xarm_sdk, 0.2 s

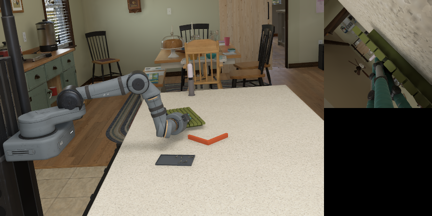R 650 438 53, 32 94 -14, -5 -13 -99, 5. Base. Camera 721 -1412 631, -10 96 -27, 99 8 -8
arm.set_servo_cartesian([650.3, 437.7, 52.5, -98.2, 0.0, -19.0])
arm.set_gripper_position(34)
base.move(0.0, 0.0, 0.0)

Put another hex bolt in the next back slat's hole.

arm.set_servo_cartesian([649.4, 438.0, 52.6, -98.1, 0.0, -19.0])
arm.set_gripper_position(0)
